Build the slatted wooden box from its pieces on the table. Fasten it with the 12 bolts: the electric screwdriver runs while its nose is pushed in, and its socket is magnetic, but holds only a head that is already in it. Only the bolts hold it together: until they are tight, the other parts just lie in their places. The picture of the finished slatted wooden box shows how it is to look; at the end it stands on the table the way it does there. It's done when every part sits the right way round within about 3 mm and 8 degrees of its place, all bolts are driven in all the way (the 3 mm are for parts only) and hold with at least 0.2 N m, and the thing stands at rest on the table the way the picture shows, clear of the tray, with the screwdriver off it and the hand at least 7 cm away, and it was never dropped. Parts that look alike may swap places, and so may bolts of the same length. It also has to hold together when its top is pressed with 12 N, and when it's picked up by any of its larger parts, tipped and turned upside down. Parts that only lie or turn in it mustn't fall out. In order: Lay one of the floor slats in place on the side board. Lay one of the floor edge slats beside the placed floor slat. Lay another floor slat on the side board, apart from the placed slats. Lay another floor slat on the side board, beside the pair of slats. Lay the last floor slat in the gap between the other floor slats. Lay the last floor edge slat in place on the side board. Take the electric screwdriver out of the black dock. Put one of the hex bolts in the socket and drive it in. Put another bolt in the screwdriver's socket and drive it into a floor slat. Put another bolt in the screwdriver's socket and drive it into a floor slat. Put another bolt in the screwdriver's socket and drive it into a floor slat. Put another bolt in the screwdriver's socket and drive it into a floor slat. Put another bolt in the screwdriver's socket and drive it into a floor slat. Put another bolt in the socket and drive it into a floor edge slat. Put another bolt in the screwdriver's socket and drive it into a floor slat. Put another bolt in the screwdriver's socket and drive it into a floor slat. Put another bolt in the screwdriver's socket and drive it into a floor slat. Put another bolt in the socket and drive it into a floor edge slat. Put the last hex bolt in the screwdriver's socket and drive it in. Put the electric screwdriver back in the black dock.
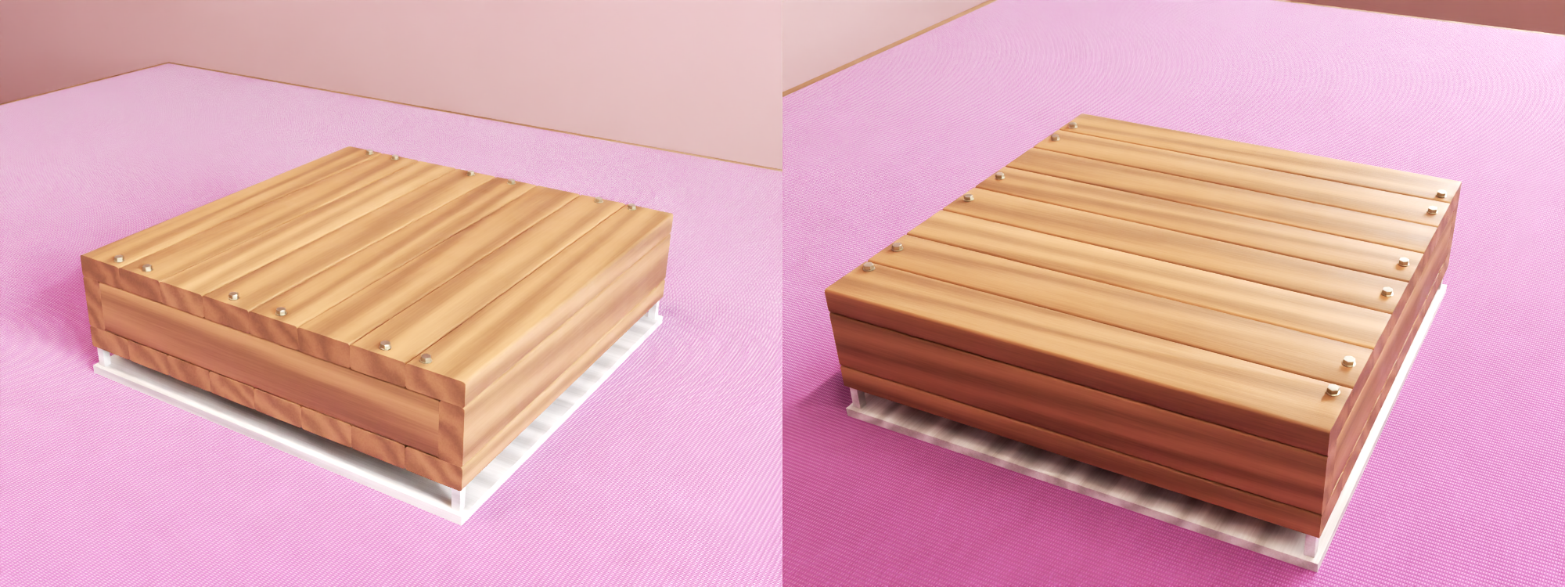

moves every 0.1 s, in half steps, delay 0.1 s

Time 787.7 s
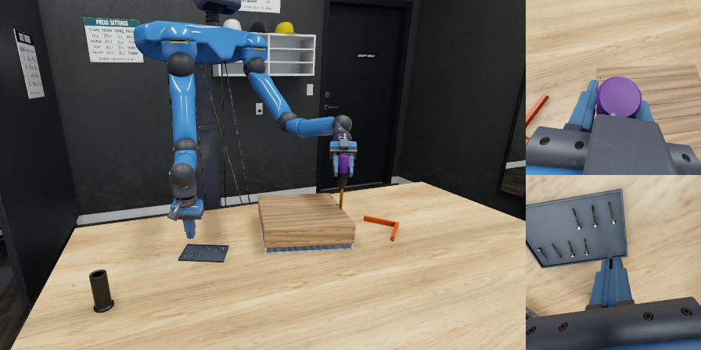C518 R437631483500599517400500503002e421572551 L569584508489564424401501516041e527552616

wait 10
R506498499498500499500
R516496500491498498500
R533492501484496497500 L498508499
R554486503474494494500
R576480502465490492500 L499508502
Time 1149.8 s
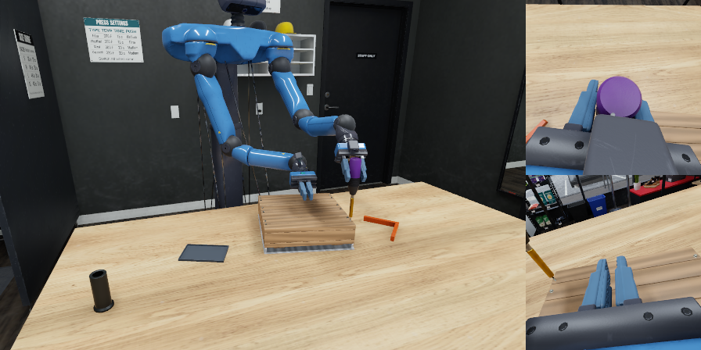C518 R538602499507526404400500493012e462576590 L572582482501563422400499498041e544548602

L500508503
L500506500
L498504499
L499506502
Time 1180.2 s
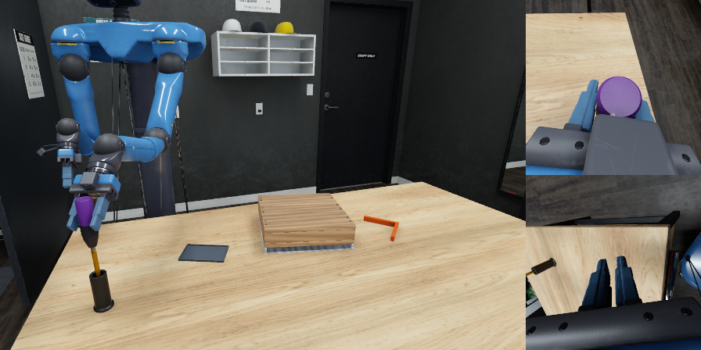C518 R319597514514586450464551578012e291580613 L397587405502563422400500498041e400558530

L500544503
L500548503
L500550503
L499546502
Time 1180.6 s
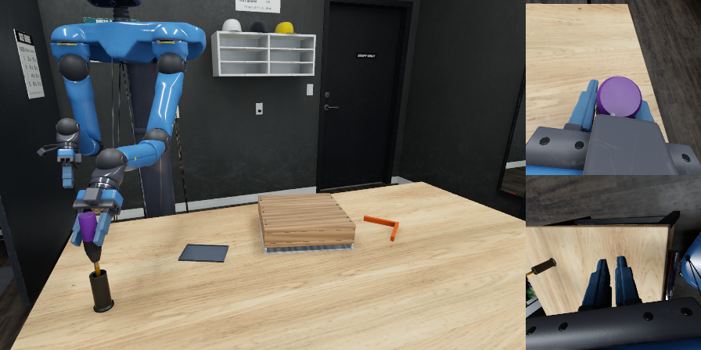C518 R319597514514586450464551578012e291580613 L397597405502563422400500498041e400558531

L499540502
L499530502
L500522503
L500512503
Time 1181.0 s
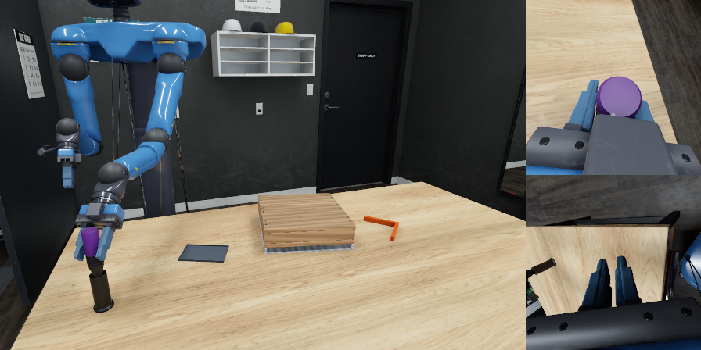C518 R319597514514586450464551578012e291580613 L397604405502563422400500498041e400558530

L500514503
L500516503
hold
L500516503504500501500
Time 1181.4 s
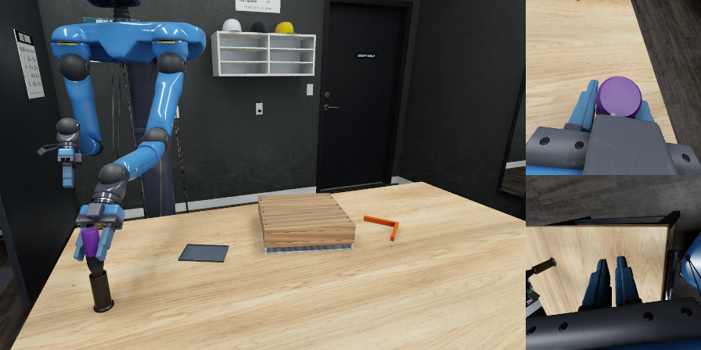C518 R319597514514586450464551578012e291580613 L397604405502562422400500498041e400558530

hold
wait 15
L500510503
L499502502
L500496500
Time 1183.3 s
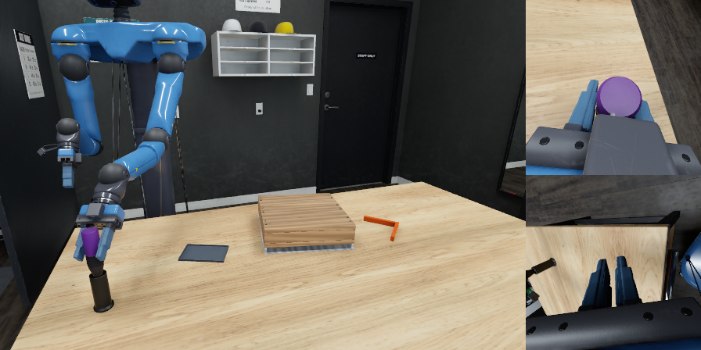C518 R319597514514586450464551578012e291580613 L397604405502562422400500498041e400558530

L500492497
L501498496
L501504498
L502510501
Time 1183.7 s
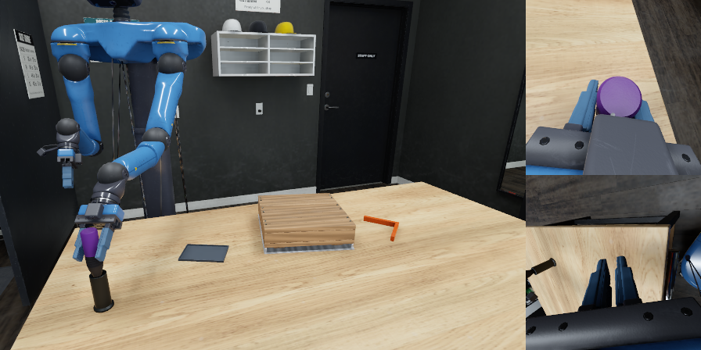C518 R319597514514586450465551578012e291580613 L397604404502563423400500498041e400557529

L502514501
L502516501
hold
hold
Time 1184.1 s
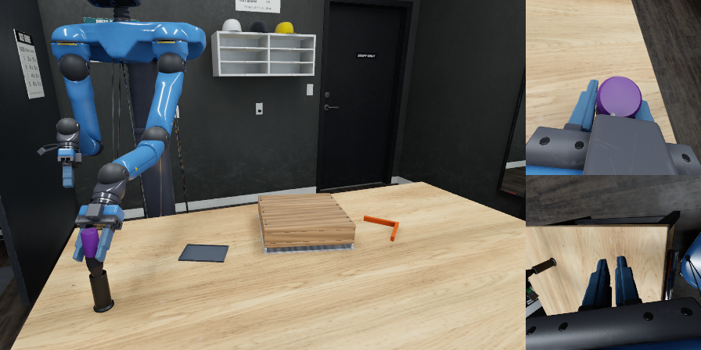C518 R319597515514585450465551578012e291580613 L397604404502563422400500498041e400556528

hold
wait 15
L502512501
L502506501
L500498503
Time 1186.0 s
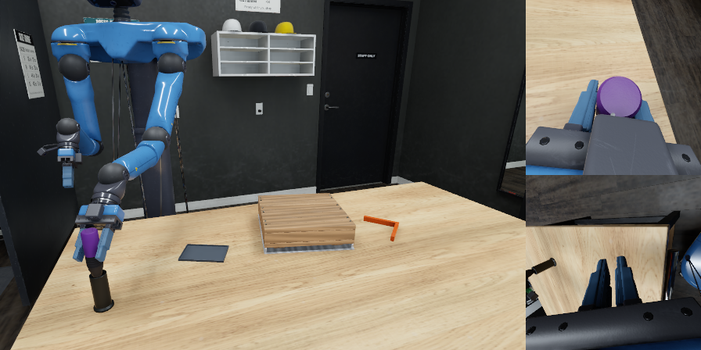C518 R319597514514586450465551578012e291580613 L397604404502563422400500498041e400557529

L501490506
L502490507
L502492510
L501502508
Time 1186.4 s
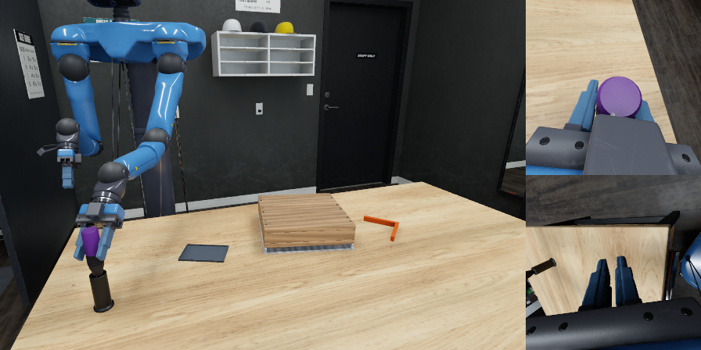C518 R319597514514586450464551578012e291580613 L398603406502564423400500498041e400558530

L499510504
L499512502
L499514502
L500516500
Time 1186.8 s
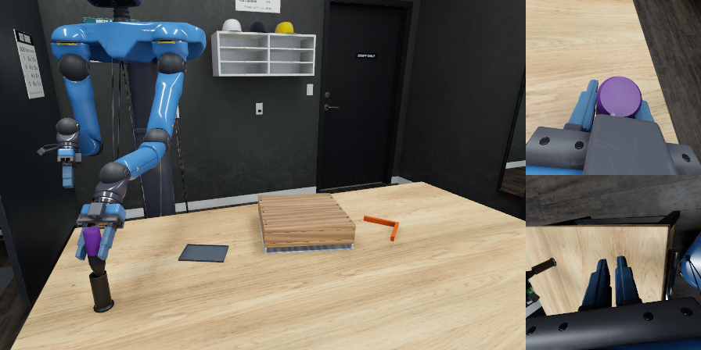C518 R319597514514586450464551578012e291580613 L397604406502563422400501498041e400558530

hold
hold
hold
hold
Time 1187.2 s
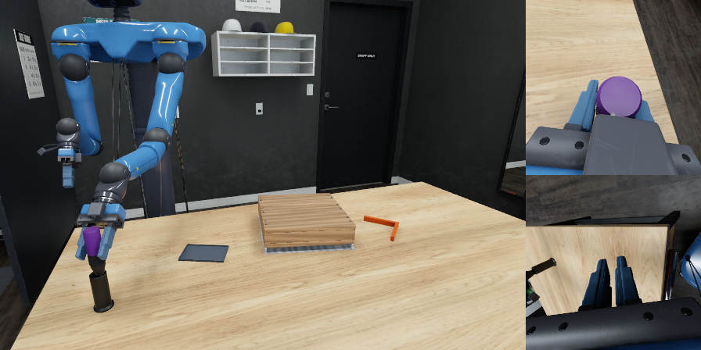C518 R319597515514586450465551578012e291580613 L397604406502563422400501498041e400558530

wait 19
L500512500
L500506500
L498500499
L497492500
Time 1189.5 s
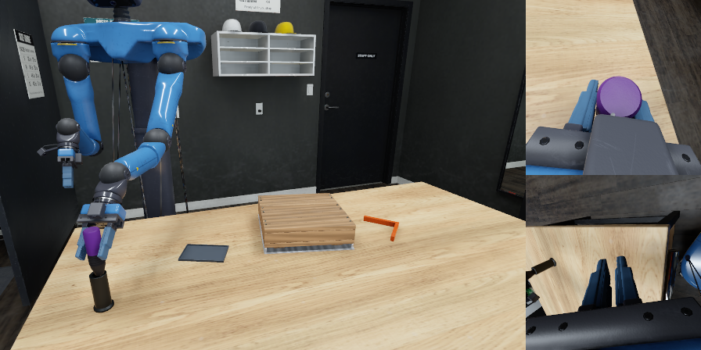C518 R319597514514586450464551578012e291580613 L397604406502564423400500498041e400558530

L494490498
L491494498
L493502499
L497508500
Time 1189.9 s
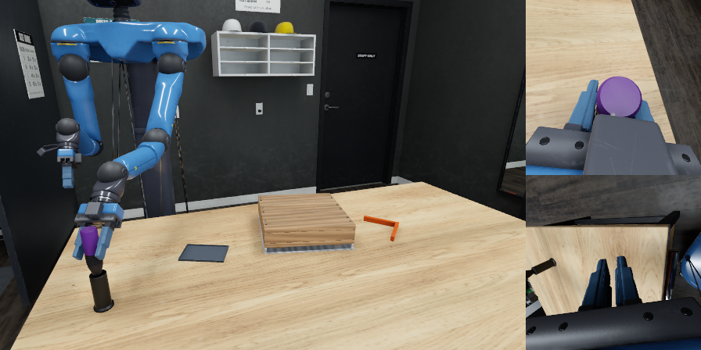C518 R319597514514586450465551578012e291580613 L396604405502563423400500498041e399558530

L500508500
L502508501
L500504500
hold
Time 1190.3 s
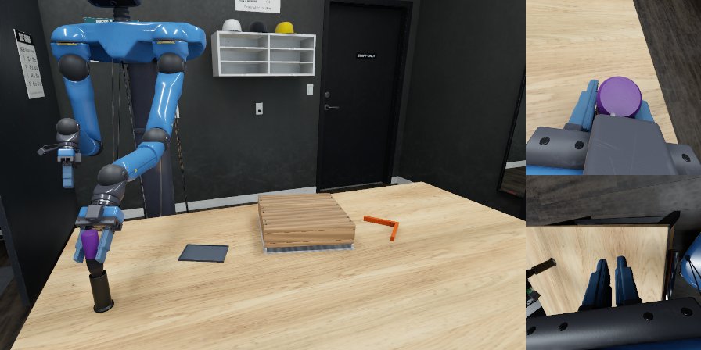C518 R319597514514586450464551578012e291580613 L396606406502564423400500498041e399558530

L498500499
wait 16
L498500499500500500529
hold
hold
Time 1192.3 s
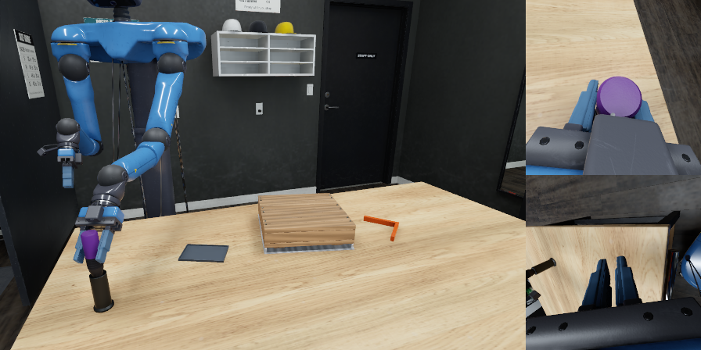C518 R319597514514586450464551578012e291580613 L396606406502564423400501498042e399557529

hold
hold
hold
L500498503
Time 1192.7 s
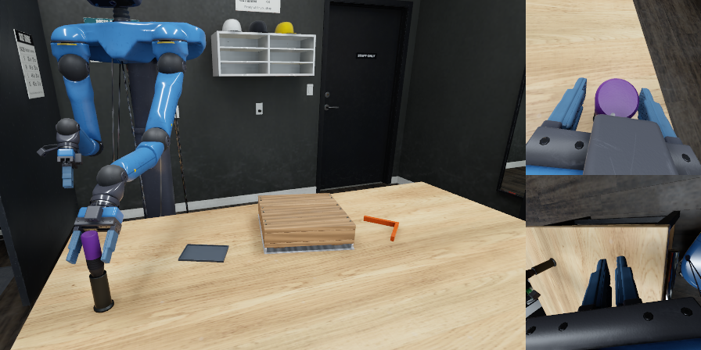C518 R319597514514586450464551578012e291580613 L396606405502564423400500498070e399557529

L501494508
L501486518
L499474533
L499464543
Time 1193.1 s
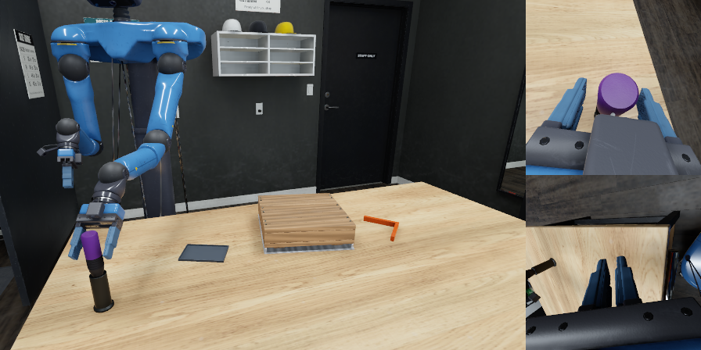C518 R319597514514586450464551578012e291580613 L396602409502564423400500498070e399561534

L499464546
L499468540
L499476527
L497486516
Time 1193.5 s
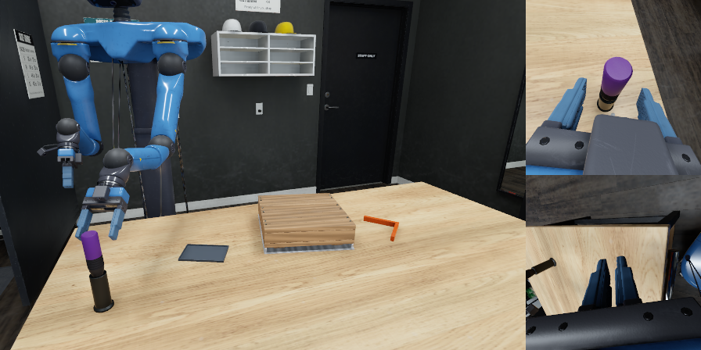C518 R319597514514586450464551578012e291580613 L396595418502564423400500498070e400567542

hold
L499498502
hold
hold
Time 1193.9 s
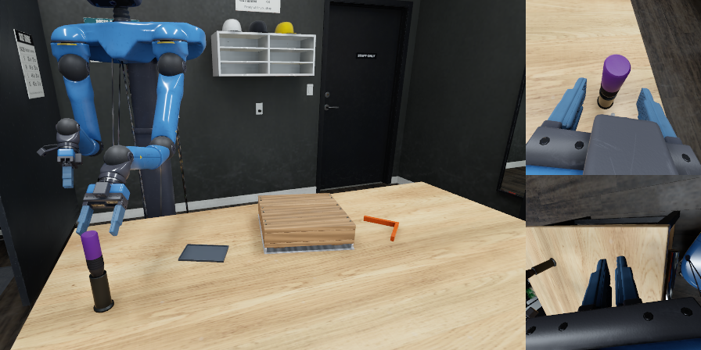C518 R319597514514586450464551578012e291580613 L396595419502564423400500498070e399568543

hold
hold
hold
hold
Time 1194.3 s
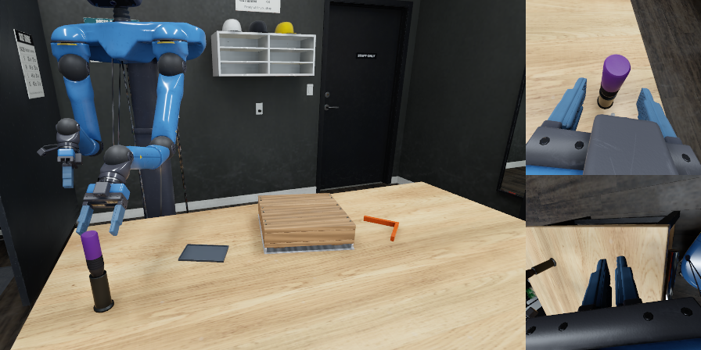C518 R319597514514586450464551578012e291580613 L396595419502564423400500498070e399568543

hold
hold
hold
hold
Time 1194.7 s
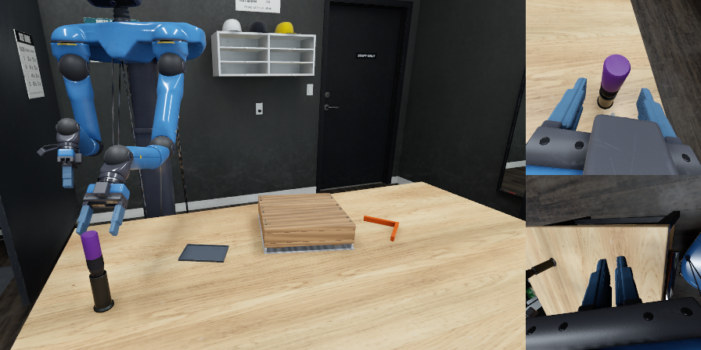C518 R319597514514586450464551578012e291580613 L396595419502564423400500498070e399568543

done
